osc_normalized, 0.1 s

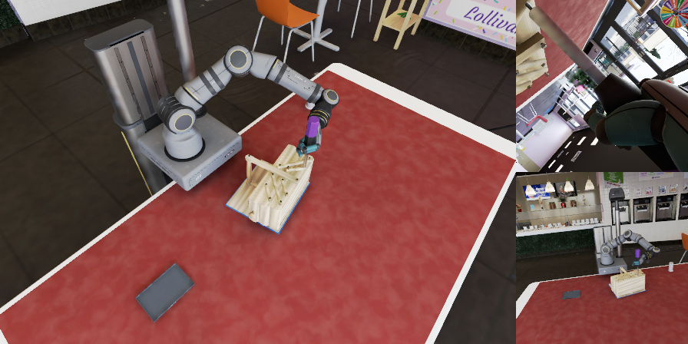R 437 149 265, -35 -93 -11, 94 -34 -8, 0, tips 31 55 85, 16 29 61, 5 28 61. Base. Camera 761 -390 946, -40 46 -79, 74 67 1

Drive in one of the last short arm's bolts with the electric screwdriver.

[0.005, 0.006, 0.000, 0.000, 0.000, 0.000, 1.00, 0.000, 0.000, 0.000, 0.000, 0.000, 0.000, 0.000, 0.000, 0.000, 0.000, 0.000, 0.000]
